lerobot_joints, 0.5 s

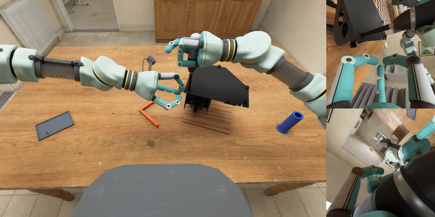R joints 68 44 -60 105 -53 41 14, 506 -16 367, 9 100 -4, -98 8 -17, 2, tips 0 0 136, -4 -3 82, 14 -16 79. L joints 98 35 -113 112 -9 15 -87, 451 -64 248, 0 -94 -34, 15 -33 93, 12, tips 0 14 133, 12 -7 133, -13 -7 133. Torso joints 329. Base. Camera 101 -1 598, 64 -1 -77, -1 -100 0
{"right_j1.pos": 67.6, "right_j2.pos": 44.2, "right_j3.pos": -59.6, "right_j4.pos": 105.2, "right_j5.pos": -53.0, "right_j6.pos": 41.3, "right_j7.pos": 13.9, "right_grip.pos": 1, "right_thumb_x.pos": 0.0, "right_thumb_y.pos": 0.3, "right_thumb_z.pos": 135.9, "right_index_x.pos": -4.2, "right_index_y.pos": -2.9, "right_index_z.pos": 82.4, "right_middle_x.pos": 14.0, "right_middle_y.pos": -16.2, "right_middle_z.pos": 79.5, "left_j1.pos": 97.6, "left_j2.pos": 35.1, "left_j3.pos": -113.0, "left_j4.pos": 112.0, "left_j5.pos": -8.6, "left_j6.pos": 15.4, "left_j7.pos": -86.9, "left_grip.pos": 9, "left_thumb_x.pos": 0.0, "left_thumb_y.pos": 14.2, "left_thumb_z.pos": 132.8, "left_index_x.pos": 12.2, "left_index_y.pos": -7.1, "left_index_z.pos": 133.0, "left_middle_x.pos": -12.7, "left_middle_y.pos": -6.9, "left_middle_z.pos": 132.6, "t1.pos": 328.7, "forward.pos": 0.0, "left.pos": 0.0, "turn_left.pos": 0.0}

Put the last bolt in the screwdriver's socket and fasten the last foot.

{"right_j1.pos": 65.7, "right_j2.pos": 43.8, "right_j3.pos": -58.5, "right_j4.pos": 104.9, "right_j5.pos": -52.0, "right_j6.pos": 41.2, "right_j7.pos": 12.3, "right_grip.pos": 3, "right_thumb_x.pos": 0.0, "right_thumb_y.pos": 0.4, "right_thumb_z.pos": 135.9, "right_index_x.pos": 8.8, "right_index_y.pos": 18.1, "right_index_z.pos": 21.4, "right_middle_x.pos": -22.0, "right_middle_y.pos": 1.9, "right_middle_z.pos": 20.5, "left_j1.pos": 97.6, "left_j2.pos": 35.1, "left_j3.pos": -113.0, "left_j4.pos": 111.9, "left_j5.pos": -8.6, "left_j6.pos": 15.5, "left_j7.pos": -86.9, "left_grip.pos": 9, "left_thumb_x.pos": 0.0, "left_thumb_y.pos": 13.8, "left_thumb_z.pos": 132.9, "left_index_x.pos": 12.3, "left_index_y.pos": -7.2, "left_index_z.pos": 132.9, "left_middle_x.pos": -12.7, "left_middle_y.pos": -7.1, "left_middle_z.pos": 132.6, "t1.pos": 328.5, "forward.pos": 0.0, "left.pos": -0.1, "turn_left.pos": 0.0}
